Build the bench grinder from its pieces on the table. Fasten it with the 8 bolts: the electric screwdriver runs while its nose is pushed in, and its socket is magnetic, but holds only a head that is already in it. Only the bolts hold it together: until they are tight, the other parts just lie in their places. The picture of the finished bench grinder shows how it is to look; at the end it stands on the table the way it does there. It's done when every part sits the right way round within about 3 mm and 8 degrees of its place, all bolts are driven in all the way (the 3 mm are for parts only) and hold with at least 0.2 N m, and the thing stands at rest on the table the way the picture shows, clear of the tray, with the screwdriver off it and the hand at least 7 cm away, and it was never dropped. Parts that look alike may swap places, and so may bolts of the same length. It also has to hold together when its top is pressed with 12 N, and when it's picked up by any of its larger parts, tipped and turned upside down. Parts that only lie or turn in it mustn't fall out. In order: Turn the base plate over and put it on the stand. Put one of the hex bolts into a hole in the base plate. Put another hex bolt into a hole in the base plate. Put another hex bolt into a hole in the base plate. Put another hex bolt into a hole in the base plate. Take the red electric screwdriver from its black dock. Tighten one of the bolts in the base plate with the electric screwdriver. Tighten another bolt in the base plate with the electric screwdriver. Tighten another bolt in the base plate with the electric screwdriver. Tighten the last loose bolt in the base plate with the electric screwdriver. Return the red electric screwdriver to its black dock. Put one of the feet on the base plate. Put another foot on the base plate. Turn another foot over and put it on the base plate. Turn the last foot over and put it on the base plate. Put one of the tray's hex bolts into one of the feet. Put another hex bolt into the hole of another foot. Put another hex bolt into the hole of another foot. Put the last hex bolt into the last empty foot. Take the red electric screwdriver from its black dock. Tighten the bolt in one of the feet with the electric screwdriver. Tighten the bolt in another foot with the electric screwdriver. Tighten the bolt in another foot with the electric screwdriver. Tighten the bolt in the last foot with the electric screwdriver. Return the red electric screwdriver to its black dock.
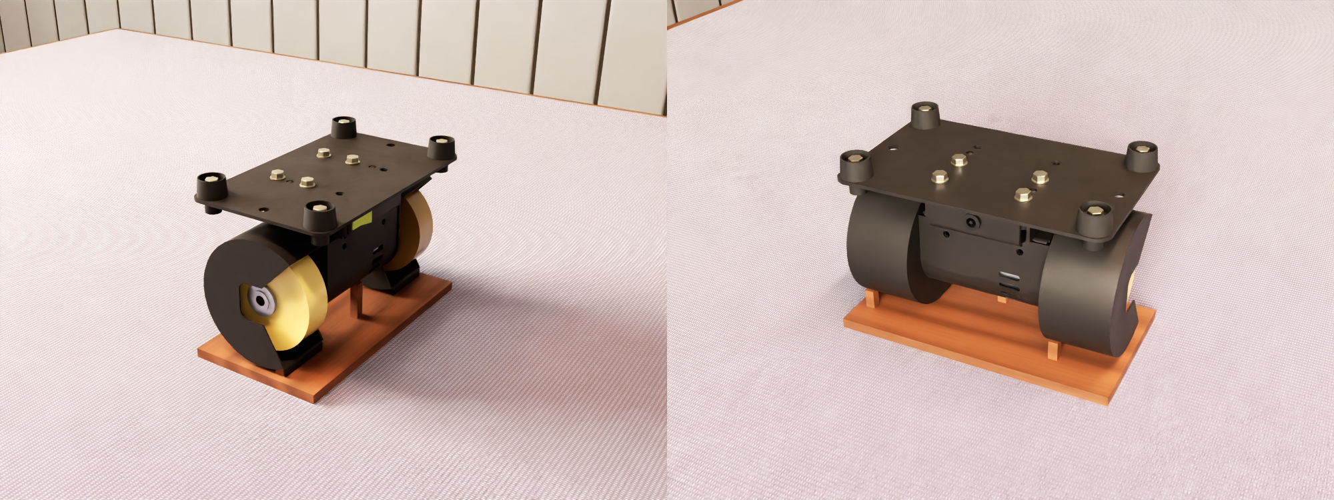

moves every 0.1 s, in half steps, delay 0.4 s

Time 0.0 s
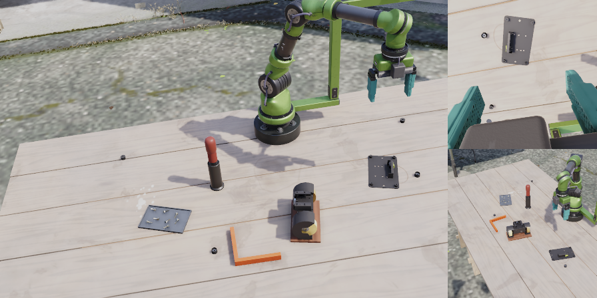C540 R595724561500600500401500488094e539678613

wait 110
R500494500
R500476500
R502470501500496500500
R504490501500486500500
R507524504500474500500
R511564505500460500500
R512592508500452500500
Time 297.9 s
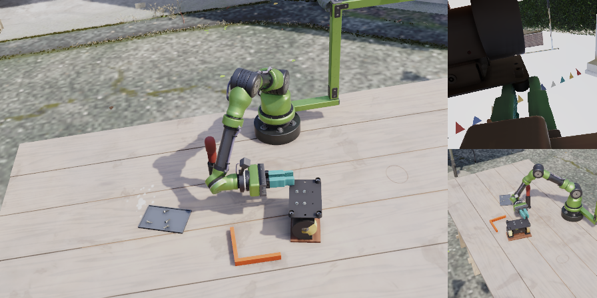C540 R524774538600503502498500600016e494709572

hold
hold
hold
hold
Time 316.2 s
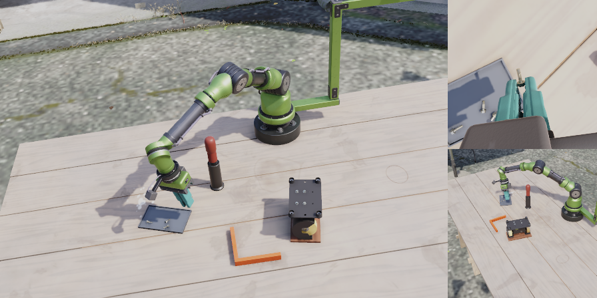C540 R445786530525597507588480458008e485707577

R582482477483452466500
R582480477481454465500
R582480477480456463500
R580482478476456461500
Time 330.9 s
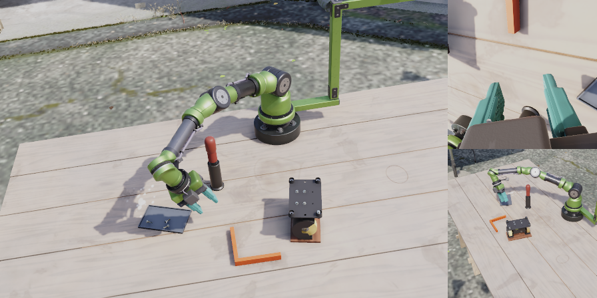C540 R457779521540589521416545470046e469725578

R405516517485448523500e492480519
R405516517487448523500e495482515
R405516515489450524500e496484513
R414518515492454525500e497490510
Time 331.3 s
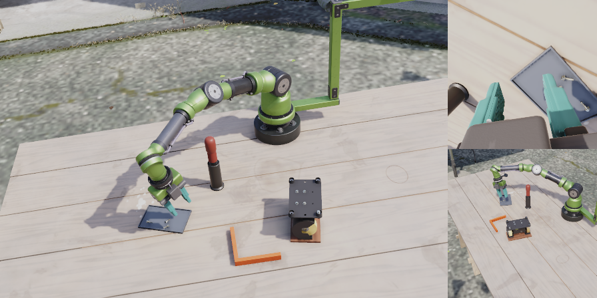C540 R436783525518597515430523433046e464724584

R438532510496466520500e499496504
R463542505496478511500
R485540502498490506500e502508494
R496528501
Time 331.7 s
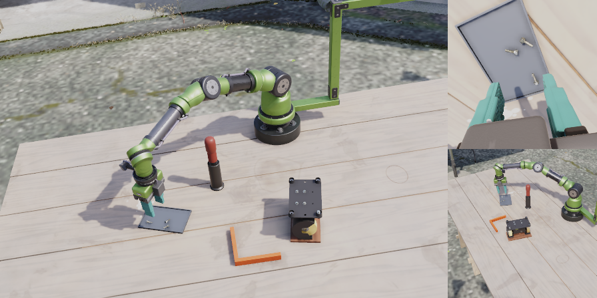C540 R415787529496600507459505409046e463720587

R501514498
R500504500
hold
hold
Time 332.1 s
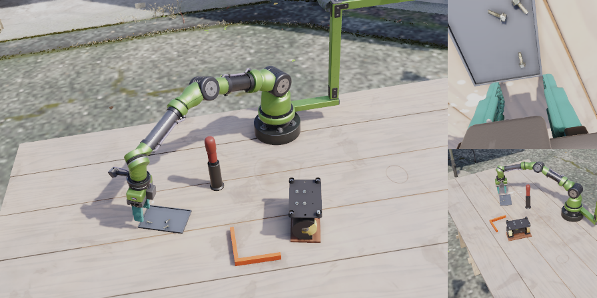C540 R406794531486599503477500403046e462721587

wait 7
R500502500500500500472
R500504500
R500506500e504504493
R498510499
R499510498
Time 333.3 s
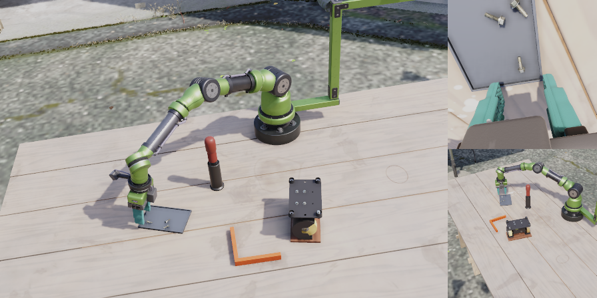C540 R406796530485599503477500403046e462721587

R501510498
R501506498
R500508500
R500510500
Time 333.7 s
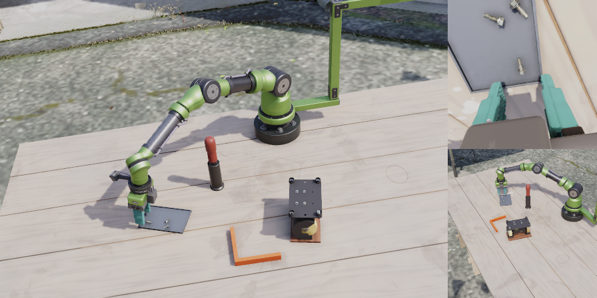C540 R405798530485599503477500403035e463722586

R500512500
R501510498
R500508500
R500506500
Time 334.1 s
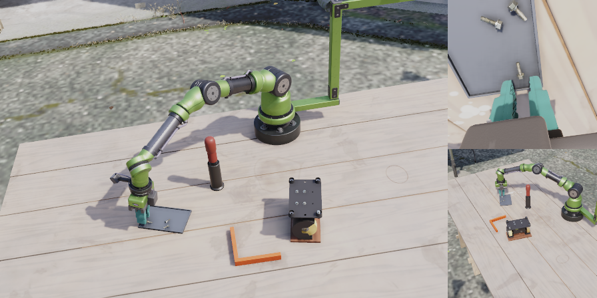C540 R405800530485599503477500403018e463723586

R500506500
hold
R502502501
R502502501500500500482
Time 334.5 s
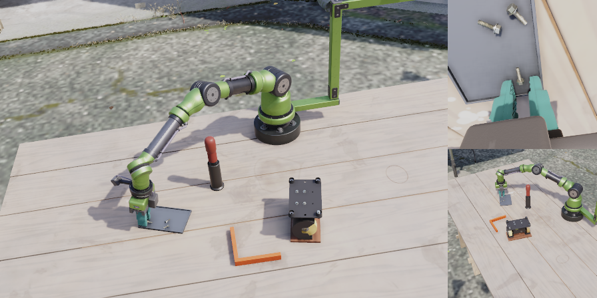C540 R406802530485599503477500403018e462724585

hold
hold
hold
hold
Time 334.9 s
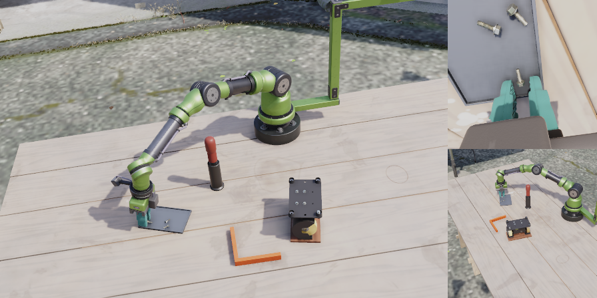C540 R406803530485599503477500403018e462724585

hold
hold
hold
hold
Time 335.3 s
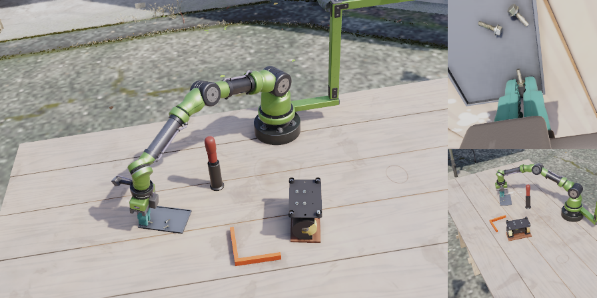C540 R406803530485599503476500403009e462724586

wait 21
R499492502
R498476501
R504456501499498502500e516466503
R520438502496494505500
R542436500491488508500e544408520
R563450500486484510500
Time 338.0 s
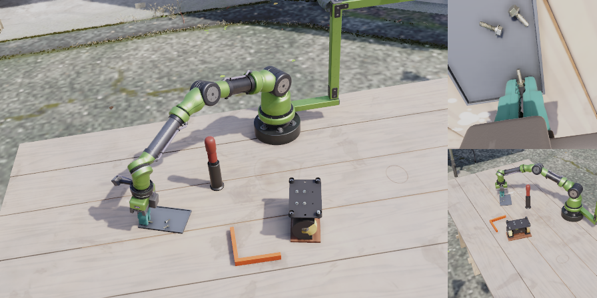C540 R406801530485599503477500403008e462724586

R577462503485480516500
R588464506484478518500e572406545
R596464507481476519500
R596464507483476522500
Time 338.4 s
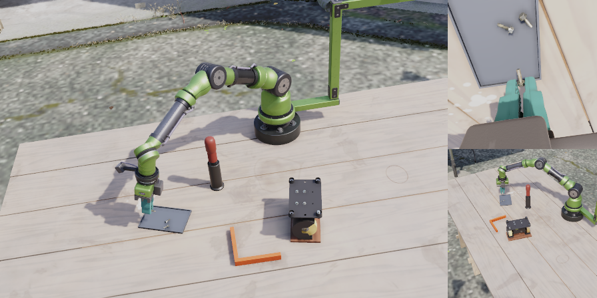C540 R412789530480598497483494402008e468710588

R597466505485476523500
R597470503485476523500
R595472504487478523500
R593474503486480525500
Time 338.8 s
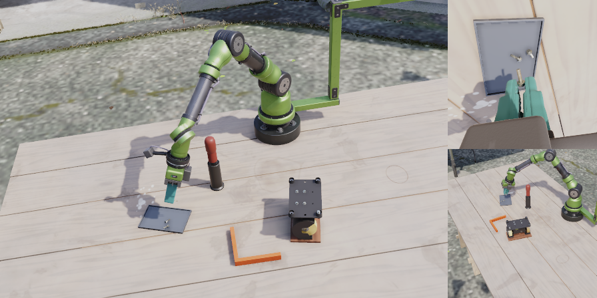C540 R432781531467592480502479402008e484689598

R589476504487482523500
R583480502489484522500
R577484501489484522500
R581482502489484524500
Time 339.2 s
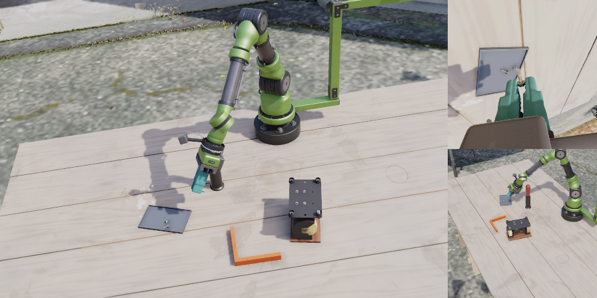C540 R453774532456582463524471407008e503678606

R589478502487484528500
R596478502487482529500
R597480503487482529500
R597482503488484532500
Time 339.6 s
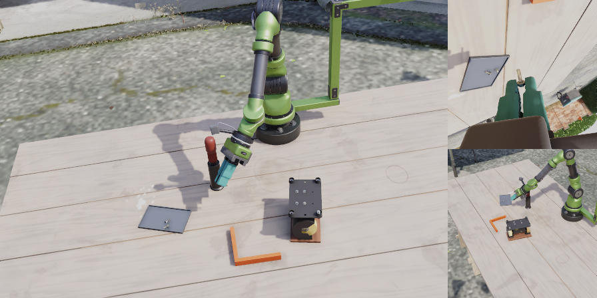C540 R469770532449571452539469413008e516675613

R599484505488486532500
R598488507488488532500
R599490505488488534500
R599492503488490534500
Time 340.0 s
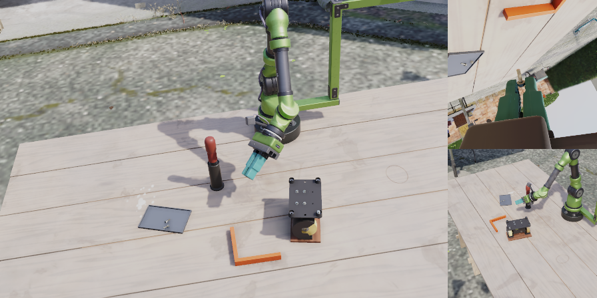C540 R492765533442552437558473423008e520674617

R597492503489490534500e578532463
R595496504489492534500
R592500507488492532500
R575512506490494526500
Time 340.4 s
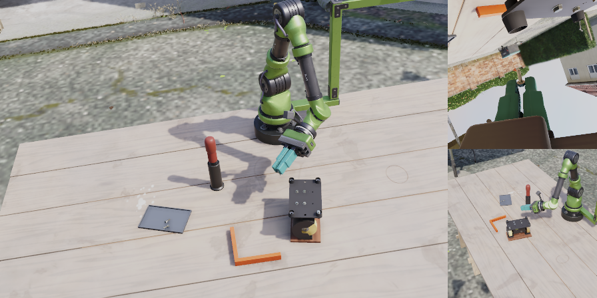C540 R514762534438530428571483432008e529676610

R553524506494498519500
R529528502496498511500
R510524501
R501516502
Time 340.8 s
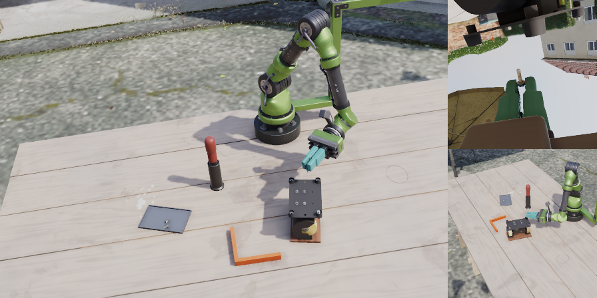C540 R535762535438509422578497437008e547684603

hold
hold
hold
hold
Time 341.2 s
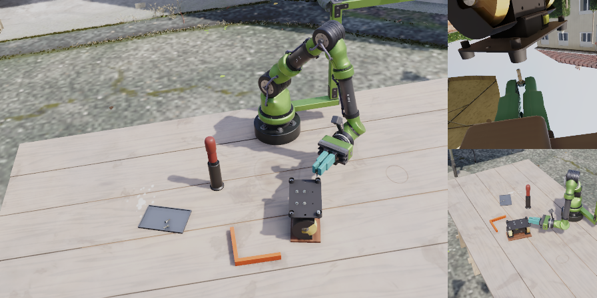C540 R540767535438502422578501438008e557692599

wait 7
R501502498
R501508498
R502510499
R503510497
R501508496
R496504493
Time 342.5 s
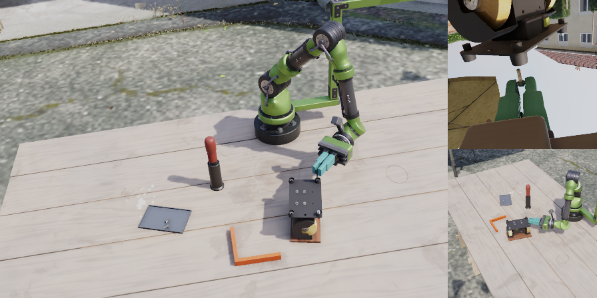C540 R540768535438503422578501438008e558693599

R498502493
R504500495
R507500498
R508502502
